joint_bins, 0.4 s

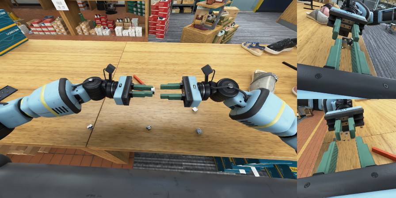R joints 82 48 -59 112 -44 37 -72, 471 -41 933, 1 100 -9, 100 -1 6, 34. L joints 95 47 -78 110 -18 29 -93, 470 12 933, 0 -100 0, -100 0 0, 19. Torso joints 330. Base. Camera 213 4 1222, 60 3 -80, 5 -100 0

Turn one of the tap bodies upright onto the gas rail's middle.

179 154 100 131 72 178 154 80 150 145 109 127 122 140 140 0 128 128 128 128
